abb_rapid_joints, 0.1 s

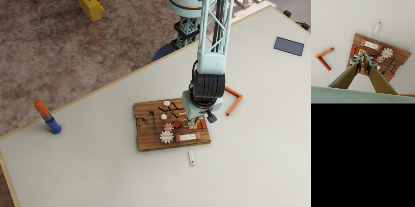R joints 37 64 82 -3 46 -20, 694 -507 114, -18 10 -98, -26 -97 -5, 6. Torso joints 295. Base. Camera 1098 -937 1103, -47 29 -83, 54 84 -1
MoveAbsJ [36.7,64.0,81.7,-2.5,46.5,-20.5], vmax, fine, tool0;
g_MoveTo 5.8;
Set_torso [295.0];
Set_base [0.0,0.0,0.0];

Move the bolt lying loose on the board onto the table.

MoveAbsJ [35.4,63.5,82.3,-4.6,44.1,-26.7], vmax, fine, tool0;
g_MoveTo 3.1;
